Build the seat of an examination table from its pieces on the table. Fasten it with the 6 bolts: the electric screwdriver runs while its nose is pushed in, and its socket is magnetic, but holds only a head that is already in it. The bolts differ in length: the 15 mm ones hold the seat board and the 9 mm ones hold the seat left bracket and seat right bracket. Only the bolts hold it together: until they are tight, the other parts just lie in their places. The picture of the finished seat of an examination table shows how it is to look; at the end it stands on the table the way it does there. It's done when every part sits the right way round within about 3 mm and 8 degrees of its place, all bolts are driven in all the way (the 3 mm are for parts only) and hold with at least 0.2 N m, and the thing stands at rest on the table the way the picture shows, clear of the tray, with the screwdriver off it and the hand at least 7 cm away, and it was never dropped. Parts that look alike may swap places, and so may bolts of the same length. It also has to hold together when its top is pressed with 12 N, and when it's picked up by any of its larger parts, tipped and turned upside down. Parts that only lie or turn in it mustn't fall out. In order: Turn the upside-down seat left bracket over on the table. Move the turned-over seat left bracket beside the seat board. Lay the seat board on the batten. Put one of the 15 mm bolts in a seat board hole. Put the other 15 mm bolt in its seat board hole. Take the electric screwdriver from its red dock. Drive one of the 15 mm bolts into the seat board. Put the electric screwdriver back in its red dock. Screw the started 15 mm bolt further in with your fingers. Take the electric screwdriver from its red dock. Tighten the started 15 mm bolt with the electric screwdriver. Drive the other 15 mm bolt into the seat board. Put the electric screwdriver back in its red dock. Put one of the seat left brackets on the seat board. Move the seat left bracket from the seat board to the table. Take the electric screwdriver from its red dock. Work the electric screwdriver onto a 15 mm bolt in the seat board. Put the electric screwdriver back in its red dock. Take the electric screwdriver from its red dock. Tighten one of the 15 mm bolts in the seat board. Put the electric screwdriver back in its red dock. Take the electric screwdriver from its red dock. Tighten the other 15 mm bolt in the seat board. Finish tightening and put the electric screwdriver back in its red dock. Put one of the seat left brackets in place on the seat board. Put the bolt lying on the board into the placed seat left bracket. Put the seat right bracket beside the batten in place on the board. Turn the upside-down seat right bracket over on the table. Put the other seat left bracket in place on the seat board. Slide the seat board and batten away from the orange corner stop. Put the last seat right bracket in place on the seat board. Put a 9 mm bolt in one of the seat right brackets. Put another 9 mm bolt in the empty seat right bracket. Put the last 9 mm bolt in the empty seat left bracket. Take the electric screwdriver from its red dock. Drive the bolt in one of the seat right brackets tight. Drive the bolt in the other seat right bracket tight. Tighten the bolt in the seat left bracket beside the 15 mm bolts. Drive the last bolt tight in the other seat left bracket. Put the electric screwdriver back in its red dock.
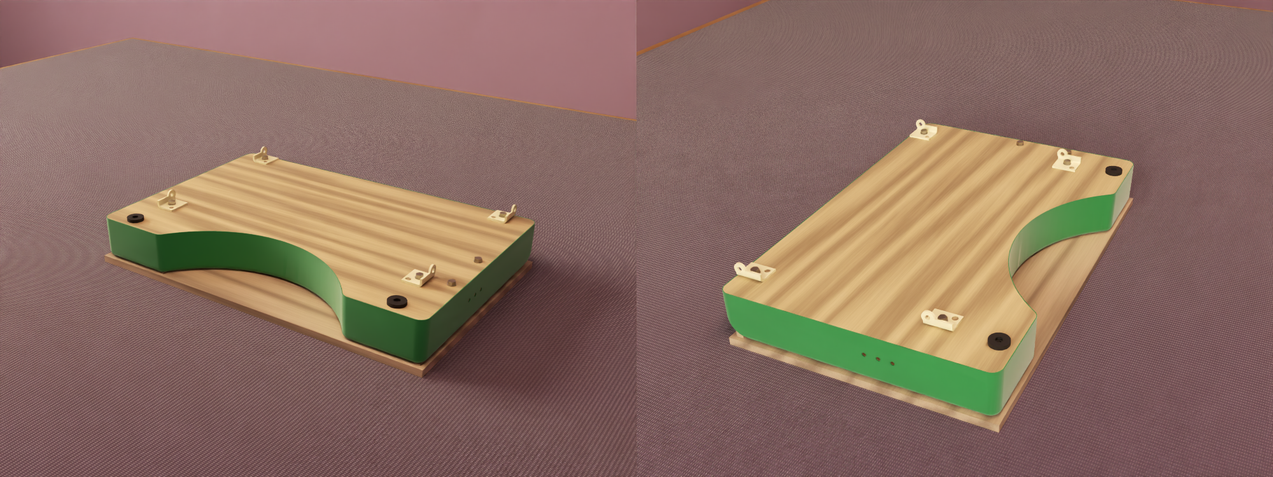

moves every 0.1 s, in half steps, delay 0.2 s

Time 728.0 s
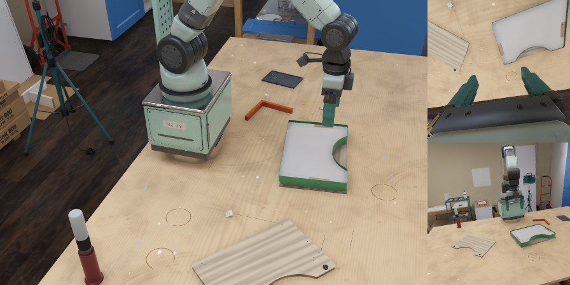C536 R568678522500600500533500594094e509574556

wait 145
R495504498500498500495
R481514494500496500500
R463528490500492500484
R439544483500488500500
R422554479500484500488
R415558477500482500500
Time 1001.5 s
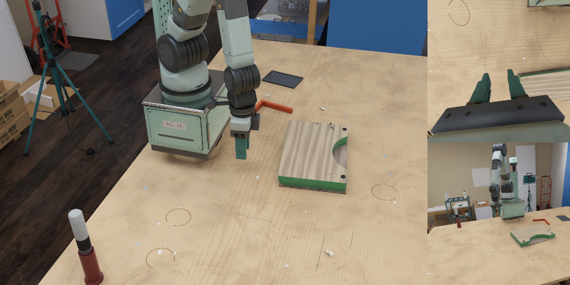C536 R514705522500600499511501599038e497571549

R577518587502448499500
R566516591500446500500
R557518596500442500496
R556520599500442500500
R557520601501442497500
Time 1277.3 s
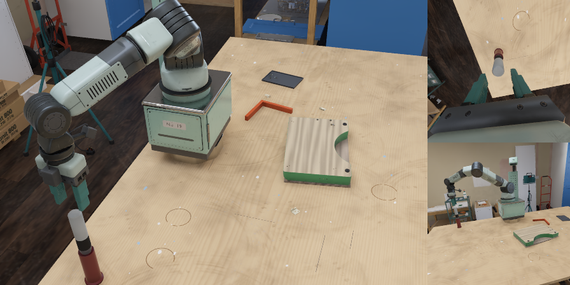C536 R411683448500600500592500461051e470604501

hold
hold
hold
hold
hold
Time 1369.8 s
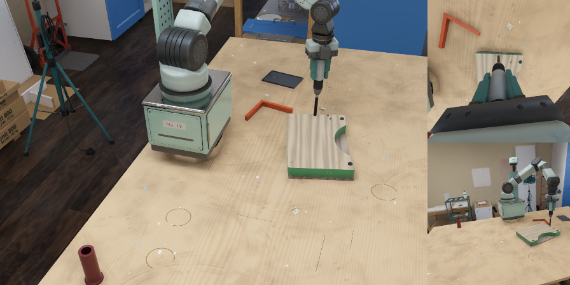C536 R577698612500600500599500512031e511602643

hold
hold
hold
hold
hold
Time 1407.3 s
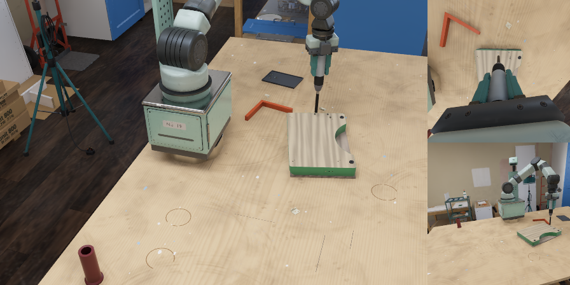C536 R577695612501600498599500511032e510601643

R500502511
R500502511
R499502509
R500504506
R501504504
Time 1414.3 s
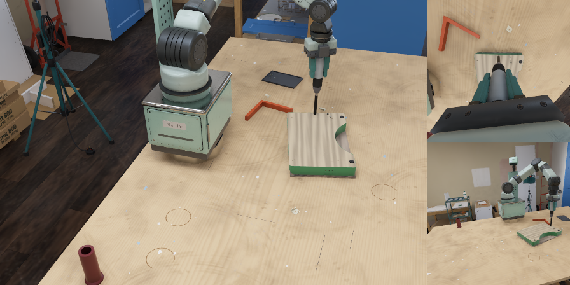C536 R577699615500600498599500512032e510603645

R500500500
hold
hold
hold
hold
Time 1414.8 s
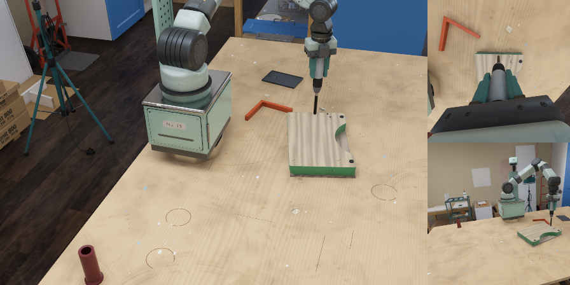C536 R577699615501600498599499512031e510603644

hold
hold
hold
hold
hold
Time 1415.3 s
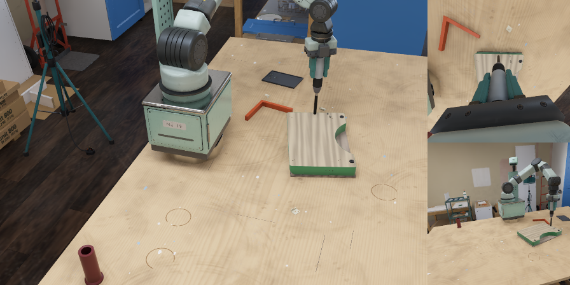C536 R577699615501600498599500511032e510603645

hold
hold
hold
hold
hold
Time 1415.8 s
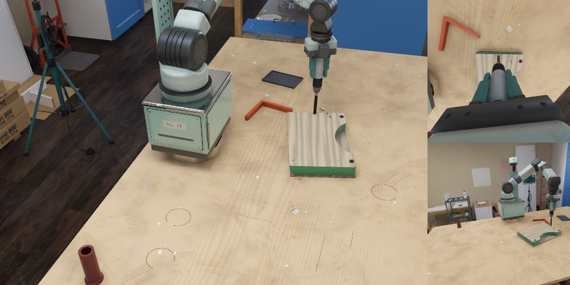C536 R577699615501600498599499511032e510603645

R500502500
R500500500
hold
hold
R500502500
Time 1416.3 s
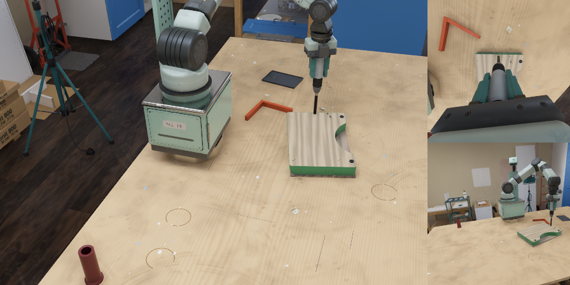C536 R577699615501600498599499511031e510603645

hold
hold
hold
R500500500
hold
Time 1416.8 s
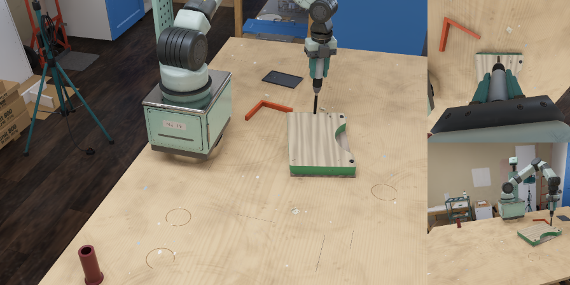C536 R577699615501600498599499511031e510603644

hold
hold
hold
hold
hold
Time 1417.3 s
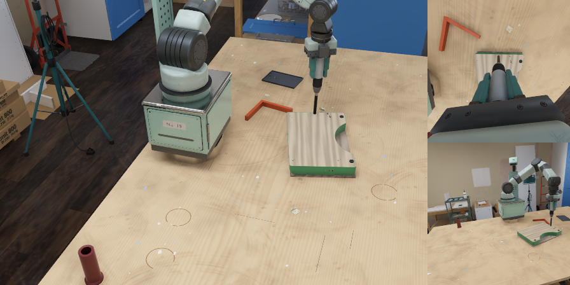C536 R577699615501600498599499511031e510603645

hold
hold
hold
hold
hold
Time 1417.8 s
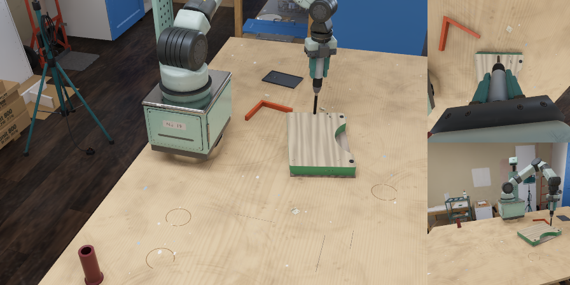C536 R577699615501600498599500511032e510603645

hold
R500500500
hold
R499498498
hold
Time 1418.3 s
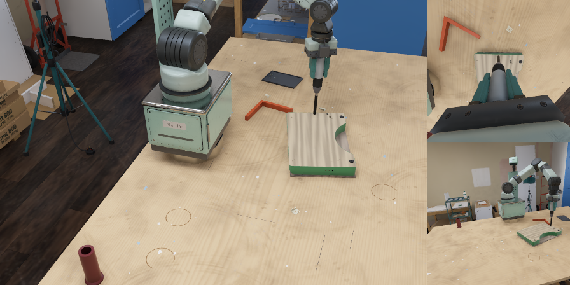C536 R577699615501600498599500511031e510603645

R500500500
hold
hold
hold
hold
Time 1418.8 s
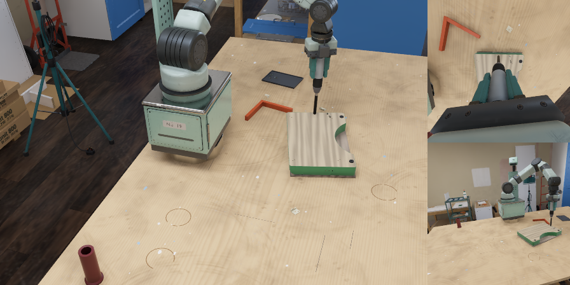C536 R577699615501600498599500511031e510603644

R500500500
hold
hold
hold
hold
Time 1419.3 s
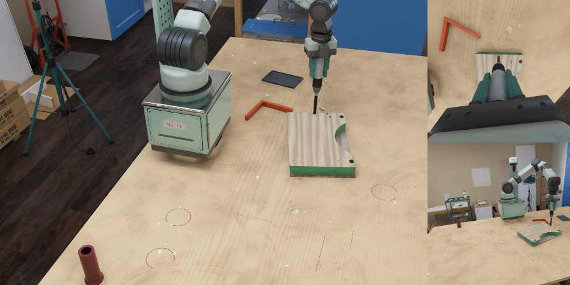C536 R577699615500600499599500511031e510603644

R500502500
R500500500
hold
hold
hold
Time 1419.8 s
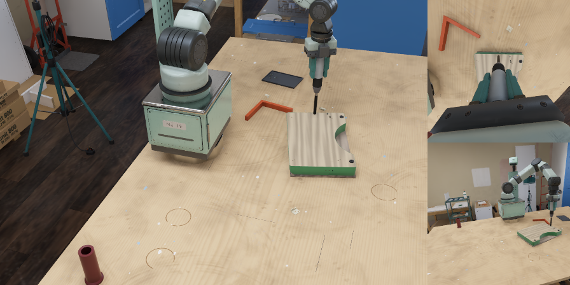C536 R577699615501600498599500511031e510603644

hold
hold
hold
hold
hold
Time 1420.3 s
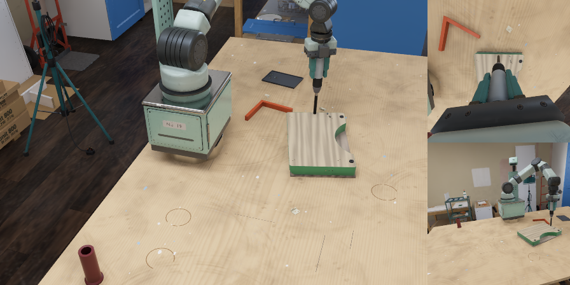C536 R577699615501600498599499512032e510603645

hold
hold
hold
hold
hold
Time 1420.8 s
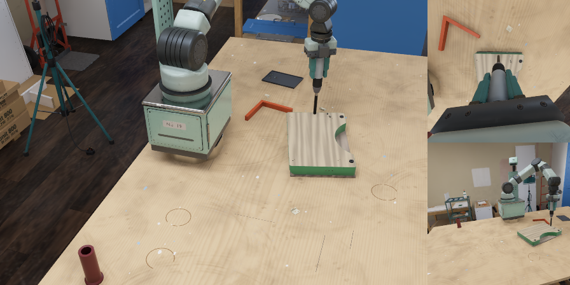C536 R577699615501600498599500511031e510603645

hold
hold
hold
hold
hold
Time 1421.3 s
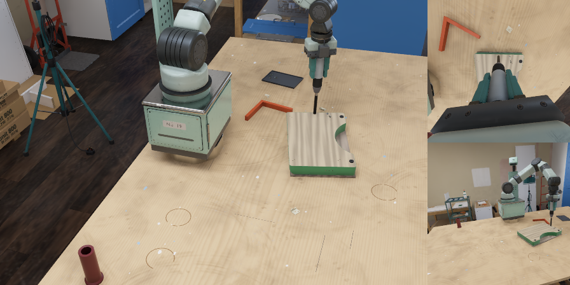C536 R577699615501600499599499511032e510603644

hold
R500500500
hold
hold
hold
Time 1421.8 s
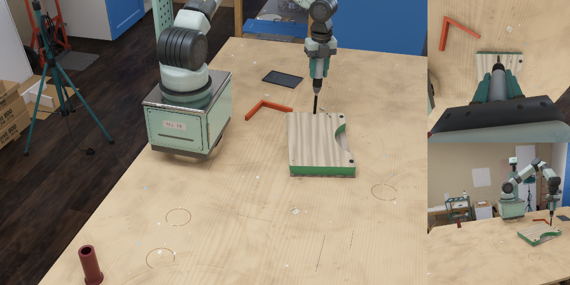C536 R577699615501600499599499511032e510603644

hold
R500498500
hold
hold
hold
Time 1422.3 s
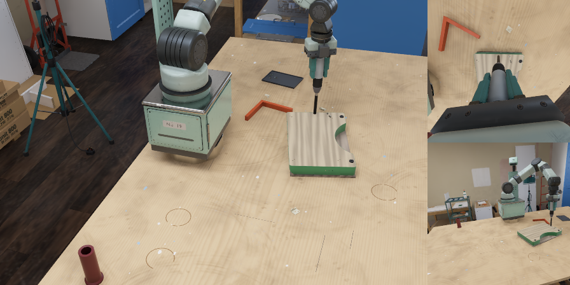C536 R577699615501600499599499512032e510603644

hold
hold
hold
hold
hold
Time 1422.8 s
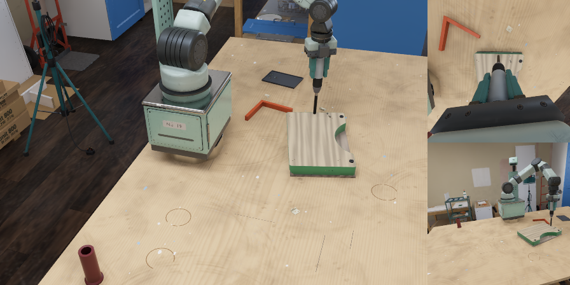C536 R577699615501600498599500511032e510603644

hold
hold
hold
hold
hold
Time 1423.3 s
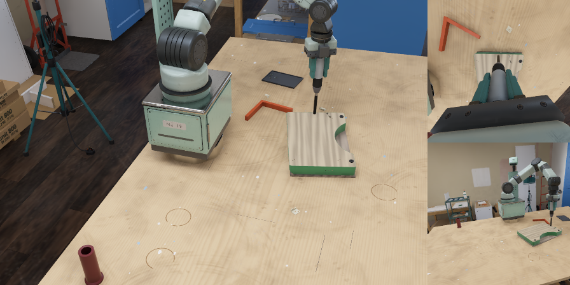C536 R577699615501600498599500511031e510603644

R500502500
R500500500
hold
hold
hold
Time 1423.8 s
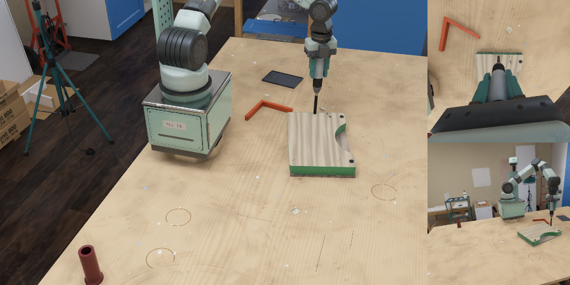C536 R577699615501600498599499511031e510603644

hold
R500502500
hold
hold
R498506501
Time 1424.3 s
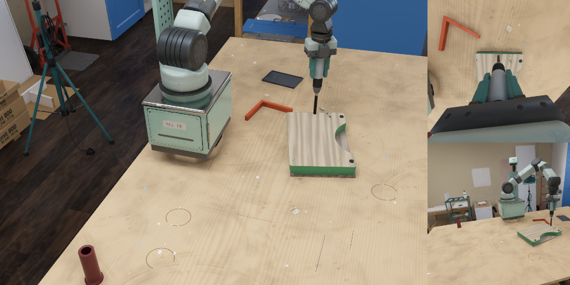C536 R577699615500600498599500511031e510603644

R500504500
hold
R500502500
hold
hold
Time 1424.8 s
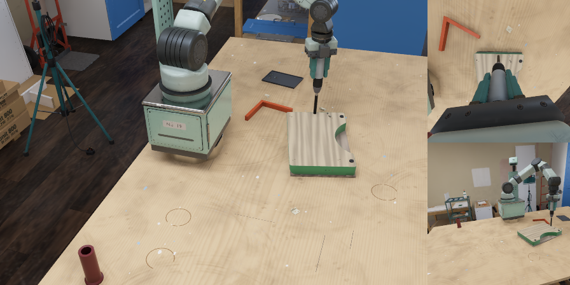C536 R577699615501600499599499511031e510603644

R500504500
R500502500
R500502500
hold
hold
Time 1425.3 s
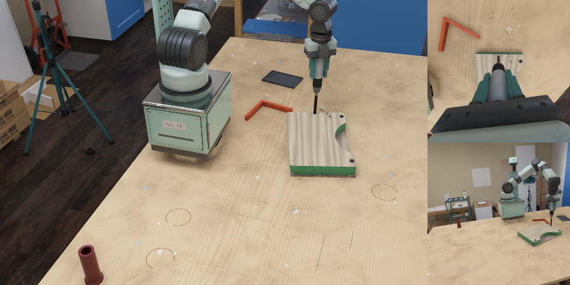C536 R577699615501600499599499511031e510603644

R500504500
R500502500
hold
hold
hold
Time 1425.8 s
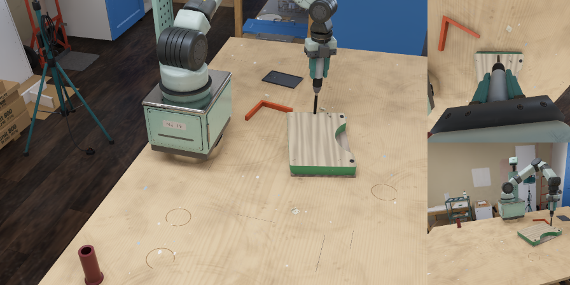C536 R577699615501600498599500511031e510603644

hold
hold
hold
R500500500
hold
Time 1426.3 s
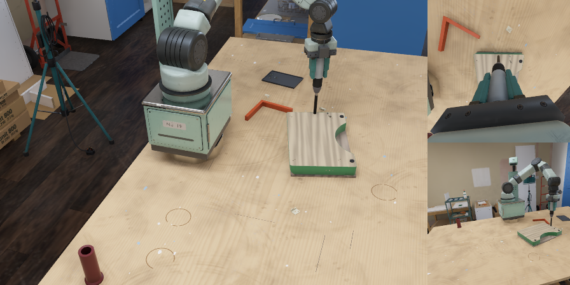C536 R577699615500600498599500511032e510603644

R500502500
hold
R500502500
R500500500
hold
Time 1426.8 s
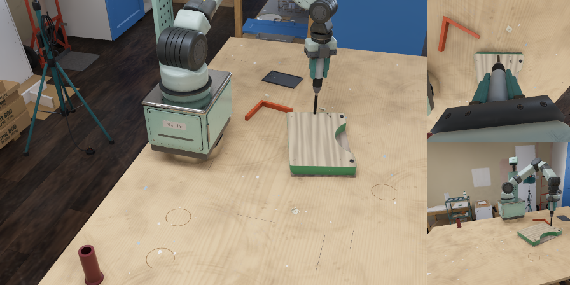C536 R577699615500600498599500511031e510603644

hold
hold
hold
hold
hold
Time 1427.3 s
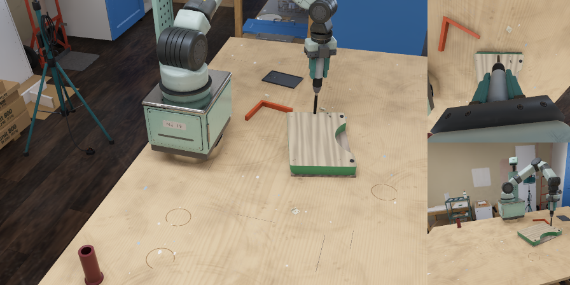C536 R577699615501600498599499511031e510603644

hold
R500502500
R500500500
hold
hold
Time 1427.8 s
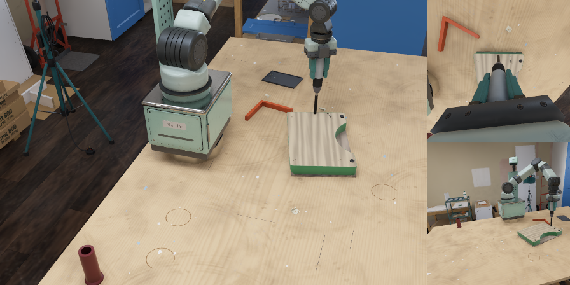C536 R577699615501600498599499511031e510603644

hold
R500502500
R500500500
hold
hold
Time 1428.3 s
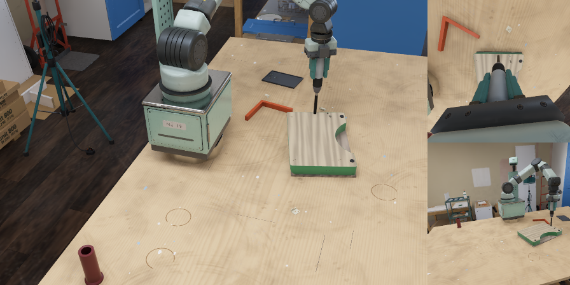C536 R577699615501600499599499511031e510603644

hold
hold
hold
hold
R498502501
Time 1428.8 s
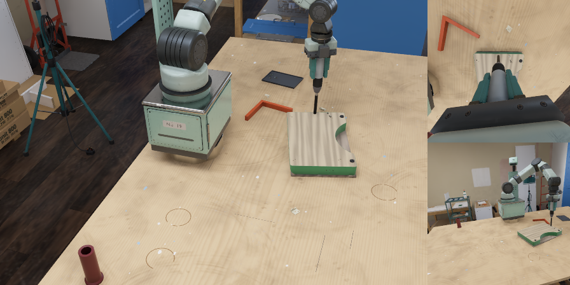C536 R577699615501600498599499511031e510603644

R500500500
hold
hold
hold
hold
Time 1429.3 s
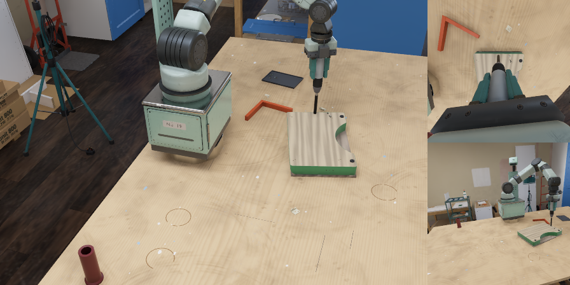C536 R577700615501600497599499512031e510603645

R500498500503500501500
hold
hold
hold
hold
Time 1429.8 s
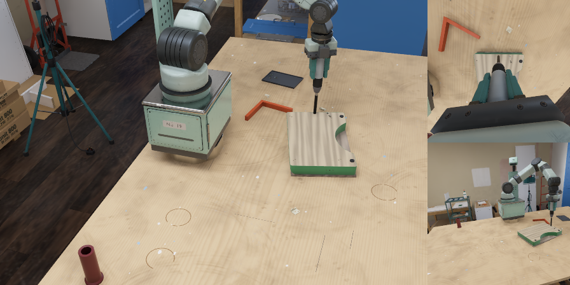C536 R577699615500600499599500511032e511603644

hold
hold
R500500500
hold
hold
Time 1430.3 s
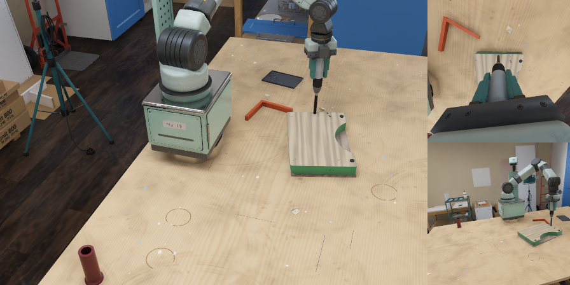C536 R577699615501600499599499511032e510603644

hold
hold
hold
hold
R500502500
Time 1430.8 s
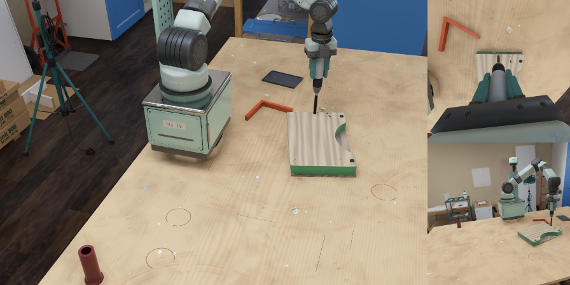C536 R577699615500600499599500512032e511603644

hold
R500500500
R500500500
hold
hold
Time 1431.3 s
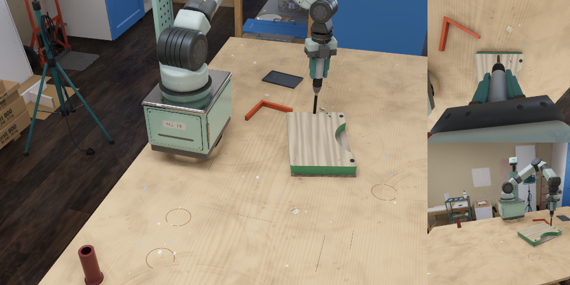C536 R577699615500600499599500511032e510603644

hold
R500498500
hold
hold
hold
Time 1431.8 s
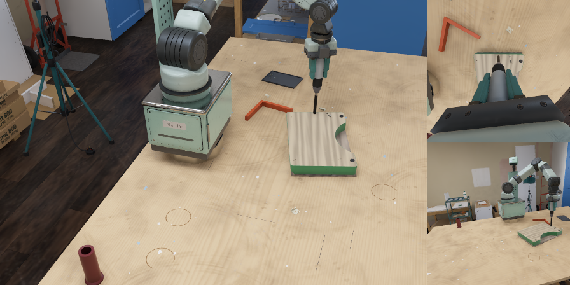C536 R577700615500600499599500511032e510603644

hold
hold
R500500500497500499500
hold
hold
